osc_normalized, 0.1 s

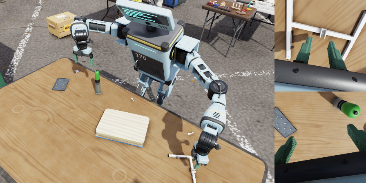R 398 -333 257, 0 0 -100, -26 97 0, 110. L 521 607 86, -1 -1 -100, 83 56 -1, 34. Base. Camera 1239 639 1094, -65 -40 -65, -57 82 7

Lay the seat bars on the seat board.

[0.000, 0.000, 0.000, 0.000, 0.000, 0.000, -1.00, 0.000, 0.000, -0.036, 0.000, 0.000, 0.000, 0.38, 0.000, 0.000, 0.000]
